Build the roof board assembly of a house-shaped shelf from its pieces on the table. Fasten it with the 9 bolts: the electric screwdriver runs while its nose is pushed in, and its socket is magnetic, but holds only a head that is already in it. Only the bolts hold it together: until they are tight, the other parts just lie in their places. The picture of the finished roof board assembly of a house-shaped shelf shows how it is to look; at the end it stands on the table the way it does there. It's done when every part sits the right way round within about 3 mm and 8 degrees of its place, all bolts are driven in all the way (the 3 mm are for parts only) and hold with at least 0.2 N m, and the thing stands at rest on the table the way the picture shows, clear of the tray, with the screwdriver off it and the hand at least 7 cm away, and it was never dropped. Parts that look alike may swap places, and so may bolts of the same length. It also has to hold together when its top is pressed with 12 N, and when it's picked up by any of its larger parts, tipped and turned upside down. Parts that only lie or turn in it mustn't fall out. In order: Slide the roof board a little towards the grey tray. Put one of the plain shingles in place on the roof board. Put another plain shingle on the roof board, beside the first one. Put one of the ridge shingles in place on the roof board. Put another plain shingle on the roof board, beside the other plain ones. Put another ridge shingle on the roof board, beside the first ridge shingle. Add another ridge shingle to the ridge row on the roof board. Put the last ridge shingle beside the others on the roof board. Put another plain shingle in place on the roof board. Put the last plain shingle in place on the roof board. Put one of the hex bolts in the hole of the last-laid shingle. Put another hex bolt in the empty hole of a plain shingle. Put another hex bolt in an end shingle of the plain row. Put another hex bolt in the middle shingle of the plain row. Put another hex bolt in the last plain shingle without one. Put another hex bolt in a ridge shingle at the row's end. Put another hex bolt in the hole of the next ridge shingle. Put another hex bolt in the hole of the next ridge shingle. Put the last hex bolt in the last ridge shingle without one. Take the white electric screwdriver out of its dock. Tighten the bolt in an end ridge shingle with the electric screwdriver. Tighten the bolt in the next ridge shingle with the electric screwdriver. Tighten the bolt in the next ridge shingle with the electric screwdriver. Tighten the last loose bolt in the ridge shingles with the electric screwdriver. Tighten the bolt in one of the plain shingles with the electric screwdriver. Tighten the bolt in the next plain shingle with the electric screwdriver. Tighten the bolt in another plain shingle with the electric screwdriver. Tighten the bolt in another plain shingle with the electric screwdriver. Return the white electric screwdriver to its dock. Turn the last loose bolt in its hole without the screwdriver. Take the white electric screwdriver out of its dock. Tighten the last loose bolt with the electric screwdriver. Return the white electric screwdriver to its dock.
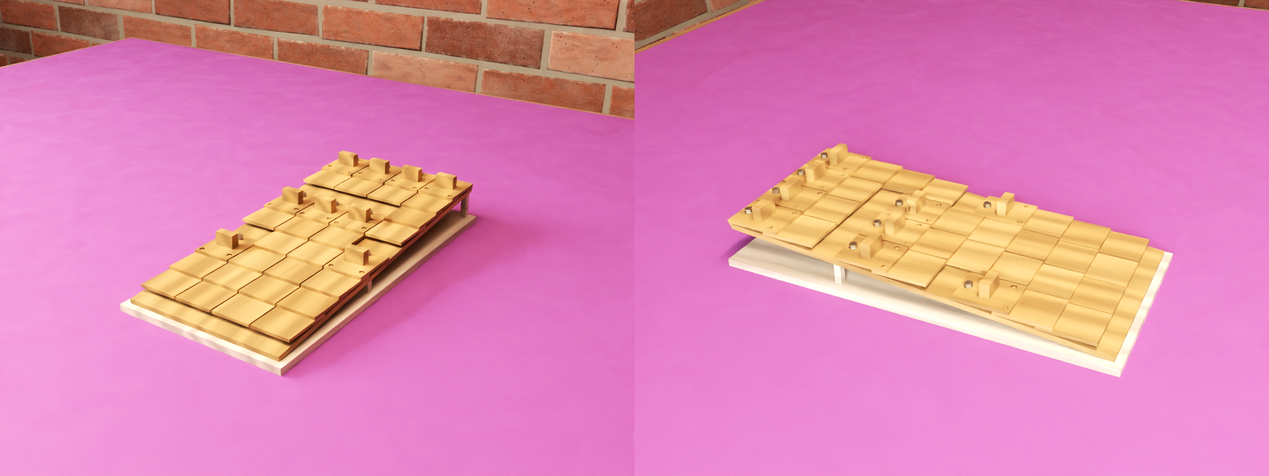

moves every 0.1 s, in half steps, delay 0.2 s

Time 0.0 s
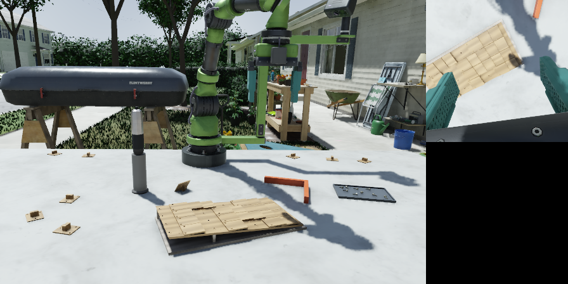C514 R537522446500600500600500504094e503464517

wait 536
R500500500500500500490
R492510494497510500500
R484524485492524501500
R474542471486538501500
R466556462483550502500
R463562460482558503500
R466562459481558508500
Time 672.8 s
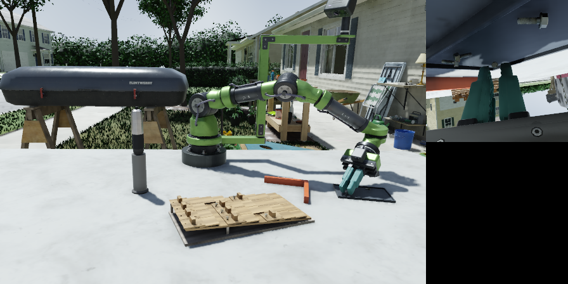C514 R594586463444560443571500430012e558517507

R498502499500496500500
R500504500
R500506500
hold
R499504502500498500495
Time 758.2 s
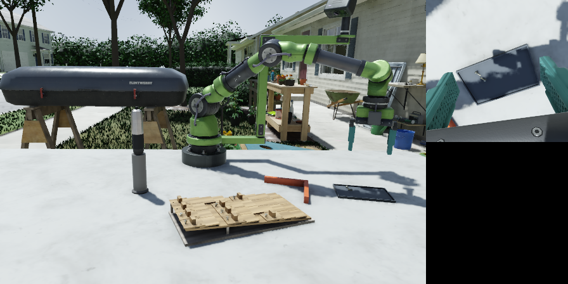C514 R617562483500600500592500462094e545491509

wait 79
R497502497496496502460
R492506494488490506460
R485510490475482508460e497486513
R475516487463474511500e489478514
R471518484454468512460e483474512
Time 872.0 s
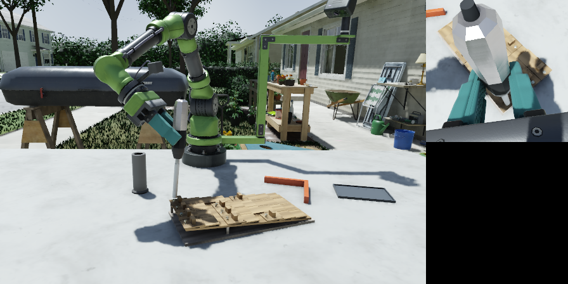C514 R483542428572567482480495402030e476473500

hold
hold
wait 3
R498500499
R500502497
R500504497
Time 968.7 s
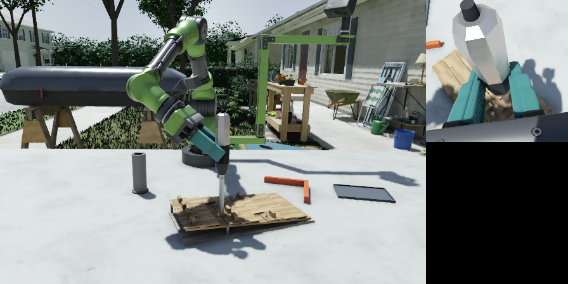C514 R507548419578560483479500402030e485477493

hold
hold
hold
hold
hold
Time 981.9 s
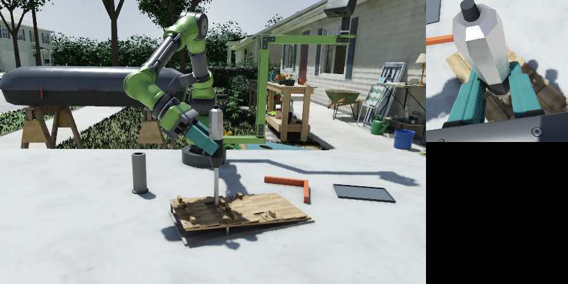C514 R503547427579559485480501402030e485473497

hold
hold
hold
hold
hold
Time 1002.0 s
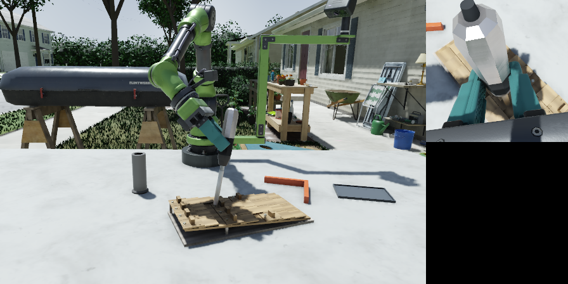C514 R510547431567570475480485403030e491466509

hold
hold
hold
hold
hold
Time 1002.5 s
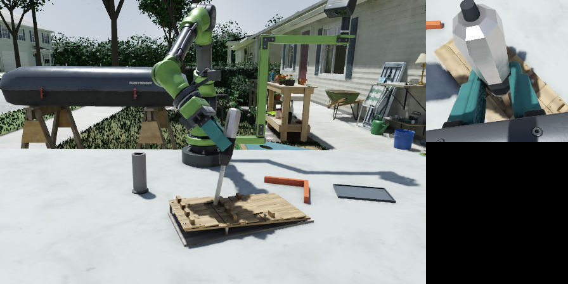C514 R510547432566571474480483404030e491465510

hold
hold
hold
hold
hold
hold
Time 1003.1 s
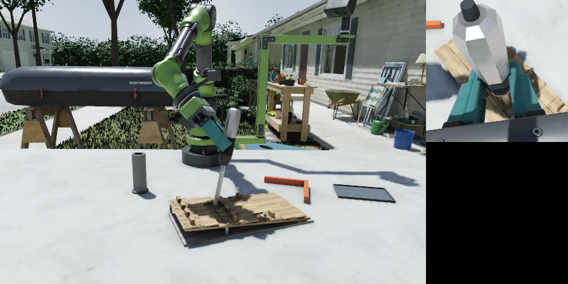C514 R510547432566571474480483403030e491465510

hold
hold
hold
hold
hold
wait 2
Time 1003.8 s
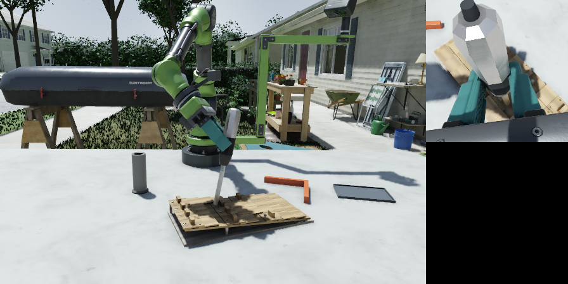C514 R510547432566571474480483404030e491465510

hold
hold
hold
hold
hold
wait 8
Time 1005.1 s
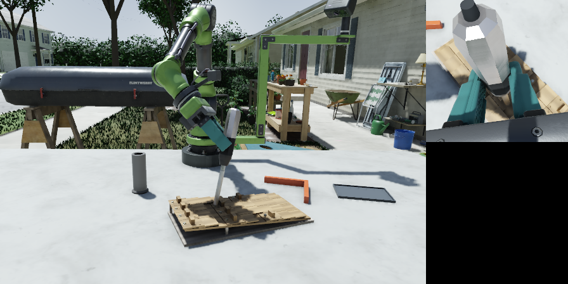C514 R510547432566571474480483404030e491465510

hold
hold
hold
hold
hold
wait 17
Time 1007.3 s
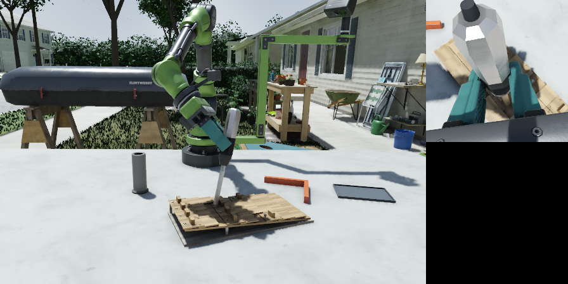C514 R510547432566571474480483404030e491465510

hold
hold
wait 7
R498500496500500497500
R495500493502500494500
R491498492504498493500
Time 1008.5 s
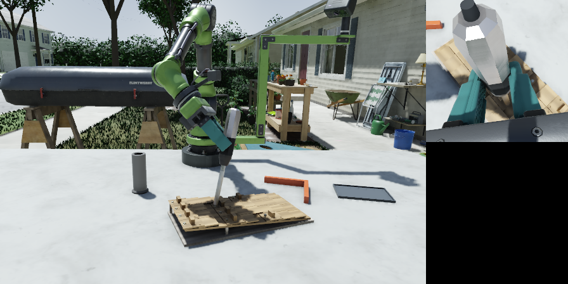C514 R510547432566571474480483404030e491465510

R488498490506498489500
R486498489507500488500
R485498487506500489500
R485498490506500489500
R482498490506500489500
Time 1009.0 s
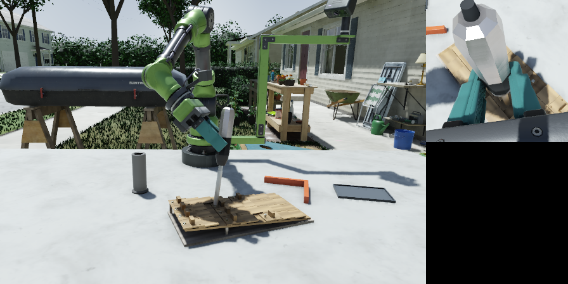C514 R507546430571567479479491403030e489468505

R482500490506500489500
R484500492506500492500
R491502495504500495500
hold
hold
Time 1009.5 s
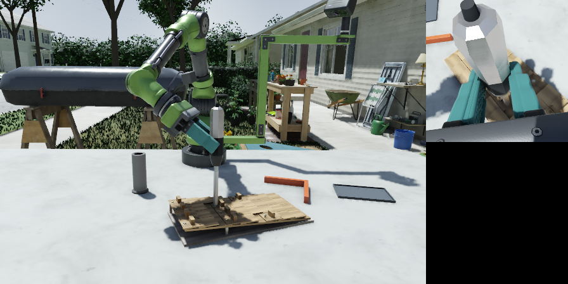C514 R503546427578560483480500402030e485472498

hold
hold
hold
hold
hold
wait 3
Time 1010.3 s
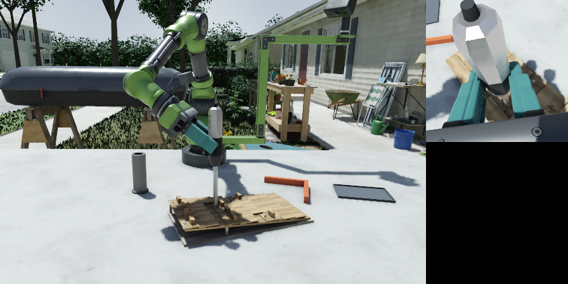C514 R503546427579559484480500402030e485473498

hold
hold
hold
hold
hold
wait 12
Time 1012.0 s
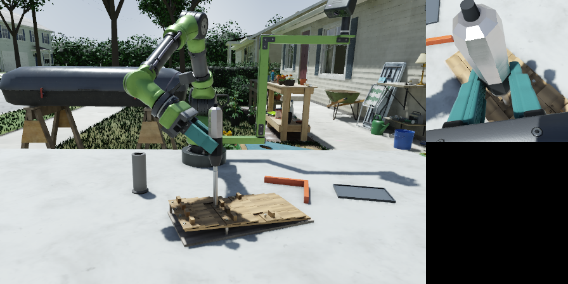C514 R503546427579559484480500402030e485473498

hold
hold
hold
hold
hold
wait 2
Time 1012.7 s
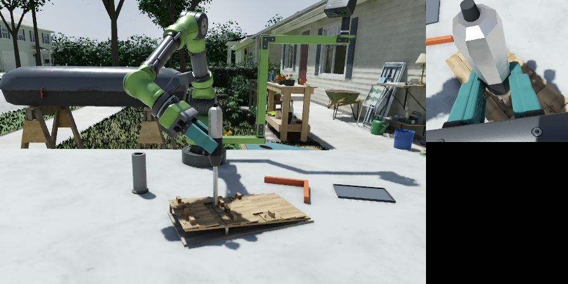C514 R503546427579559484480500402030e485473498

hold
hold
hold
hold
hold
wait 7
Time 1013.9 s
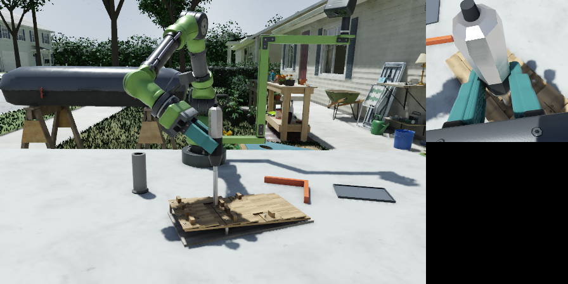C514 R503546427579559484480500402030e485473498

hold
hold
hold
hold
hold
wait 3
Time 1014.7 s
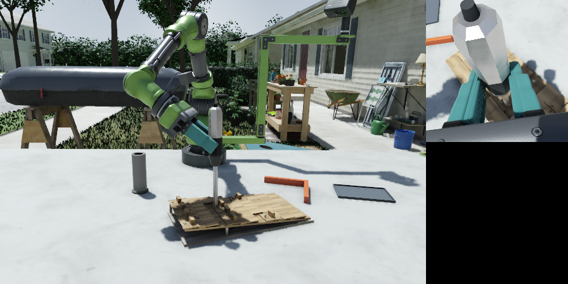C514 R503546427579559484480500402030e485473498

hold
hold
hold
hold
hold
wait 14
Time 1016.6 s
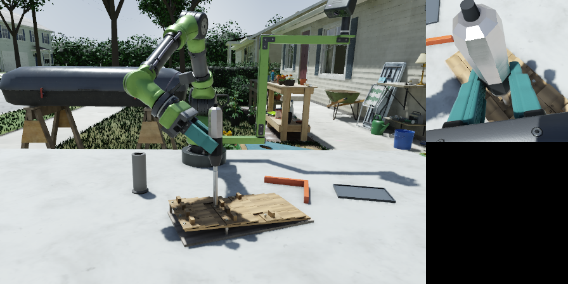C514 R503546427579559484480500402030e485473498

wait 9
R500502500
hold
hold
hold
hold
hold
hold
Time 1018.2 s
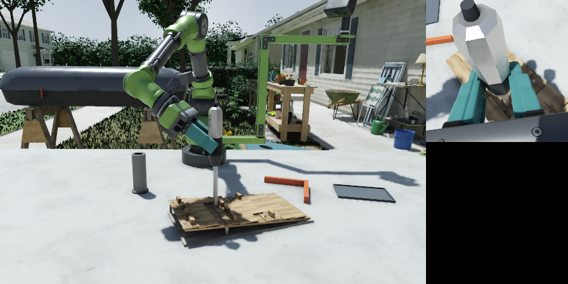C514 R503546427579559484480500402030e485473498

hold
hold
hold
hold
hold
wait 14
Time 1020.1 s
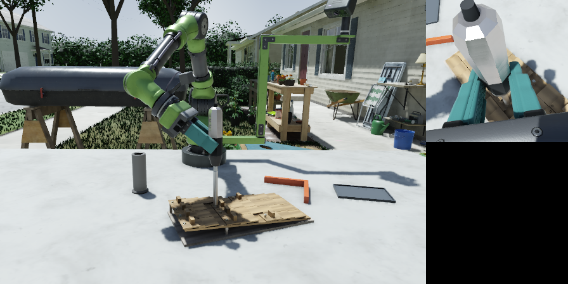C514 R503546427579559484480500402030e485473498

hold
hold
hold
hold
hold
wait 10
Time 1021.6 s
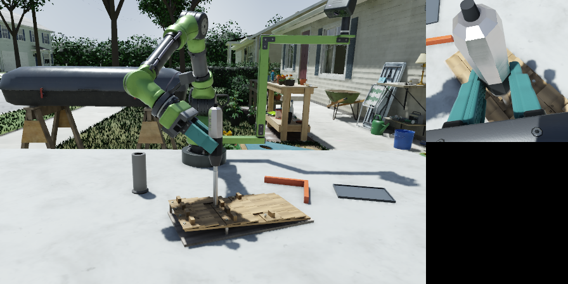C514 R503546427579559484480500402030e485473498

R500504500499498502500
R500504500499492502500
R498504499499482502500
R498504499499472502500
R498504499499466502500
R500502500497462503500
R499504502497460503500
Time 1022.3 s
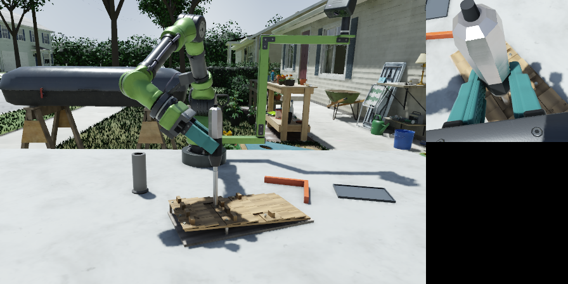C514 R503546427580559494492501400030e483476494

R497504500499460502500
R497504500499460502500
R497504500497460503500
R499504502499462502500
R497504500499466502500
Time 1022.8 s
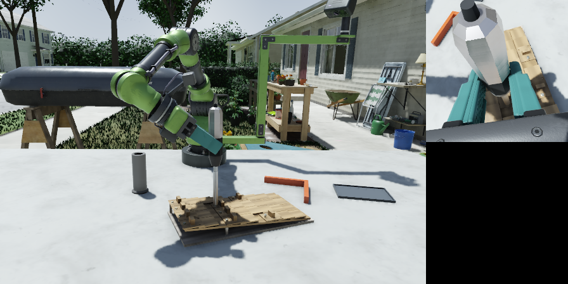C514 R503546427577559523529501404030e478486484

R497504500499474502500
R498504499499484502500
R498502499499492502500
hold
hold
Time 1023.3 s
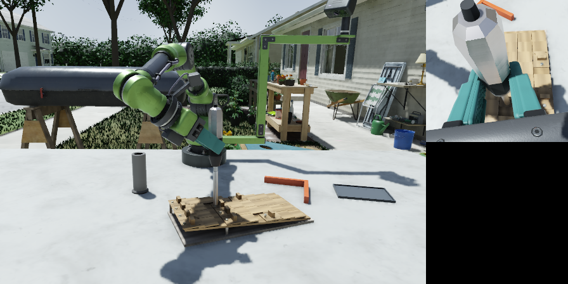C514 R503546427568559543553500415030e476496478

hold
hold
hold
hold
hold
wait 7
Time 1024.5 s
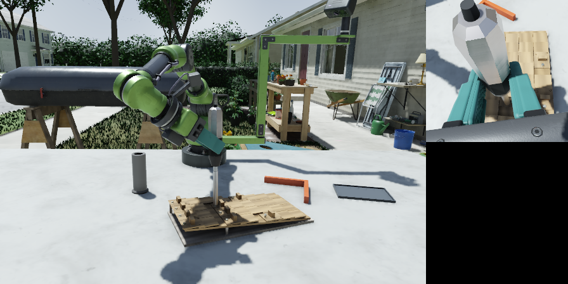C514 R503546427568559544554500416030e476497477

hold
hold
hold
hold
hold
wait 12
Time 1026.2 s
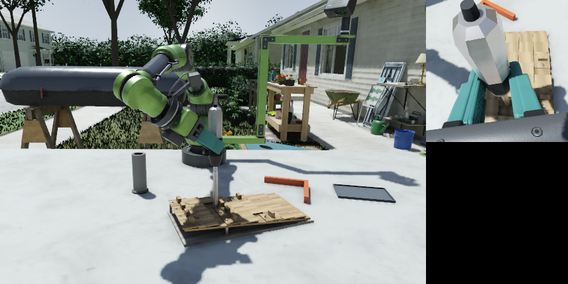C514 R503546427568559544554500416030e476497477

hold
hold
hold
hold
hold
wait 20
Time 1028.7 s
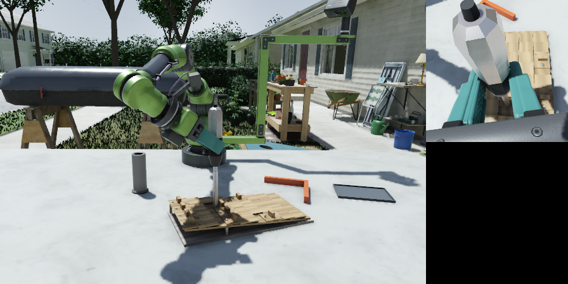C514 R503546427568559544554500416030e476496477

hold
hold
hold
hold
hold
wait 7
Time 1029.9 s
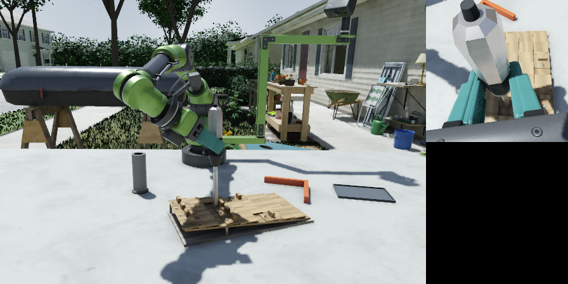C514 R503546427568559544554500416030e476496477

hold
hold
hold
hold
hold
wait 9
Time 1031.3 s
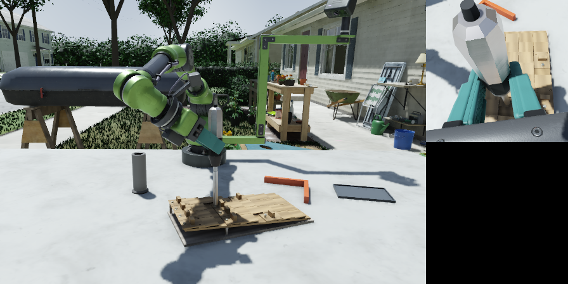C514 R503546427568559544554500416030e476496477

hold
hold
hold
hold
hold
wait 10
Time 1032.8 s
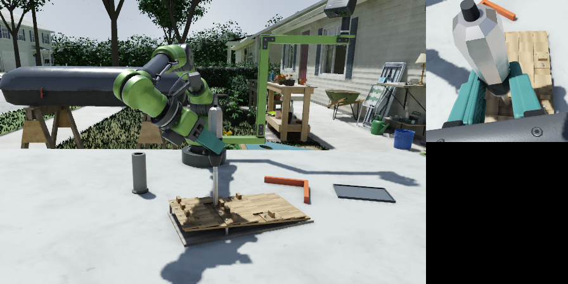C514 R503546427568559544554500416030e476496477

hold
hold
hold
hold
hold
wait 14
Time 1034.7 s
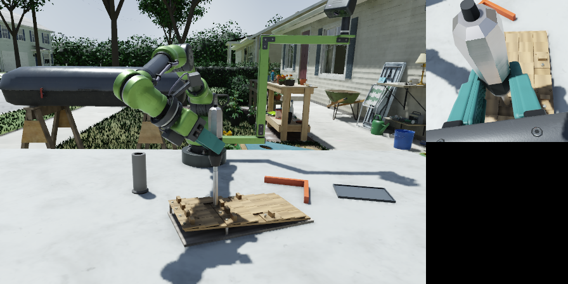C514 R503546427568559544554500416030e476496477

hold
hold
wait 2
R497502500497498500500
R493502505495498496500
R488502508495500491500
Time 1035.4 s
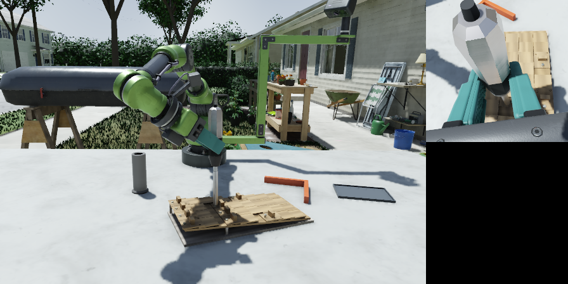C514 R503546427568559544554500416030e476496477

R481502510494500485500
R477502509494498482500
R474504510494498479500
R472504508492498478500
R472506508492496478500
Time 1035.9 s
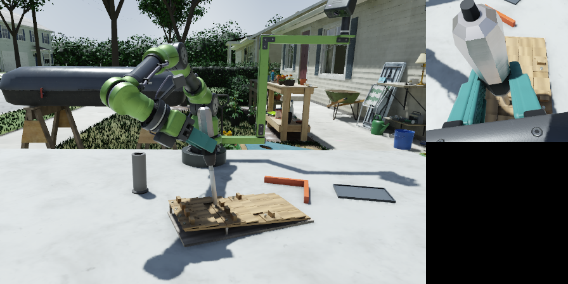C514 R498546429575552541554488417030e471496479

R475506508494496479500
R478506508495496483500
R485504506496498489500
R492500504
R499496502
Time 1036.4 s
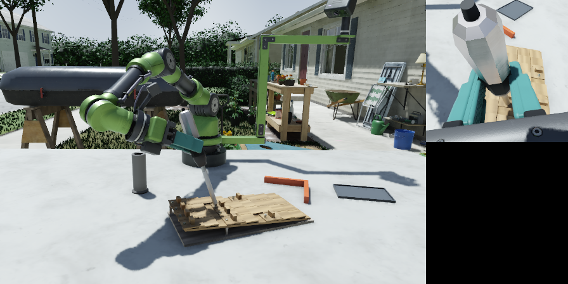C514 R491548431583539540552472420030e462500480

R500494500
R500492500
R500492500
R498492499501500498500
hold
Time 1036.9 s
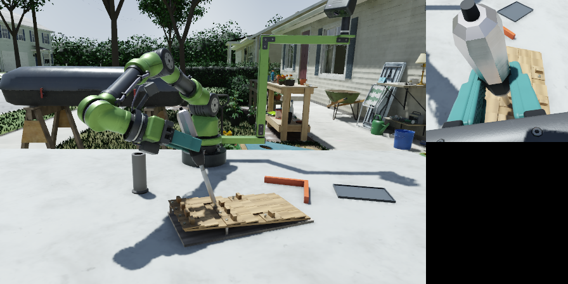C514 R491547432583539540552472420030e461500480

R500498500
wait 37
R500498500
R500494500
R502488501
R507484498
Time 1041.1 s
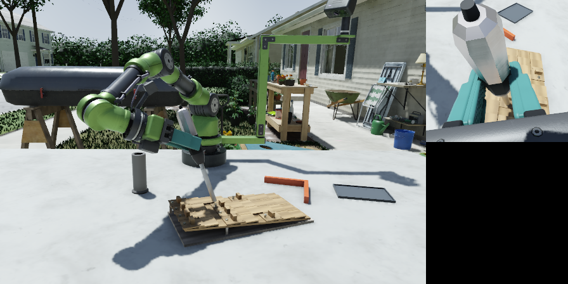C514 R491546432583538541552472420030e461501480

R511486496
R508490499
R506494502
hold
hold
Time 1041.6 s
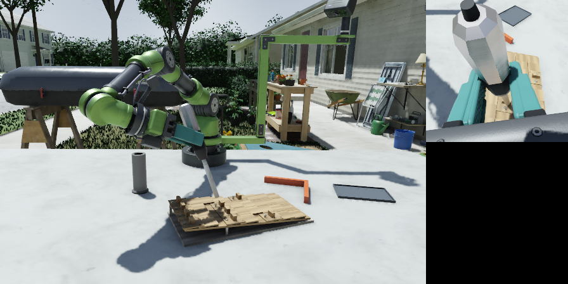C514 R492543431583539541552472420030e462499481

hold
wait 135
R504492498502500504500
R511486496502502510500
R522482492506502518500
R530480491508504525500
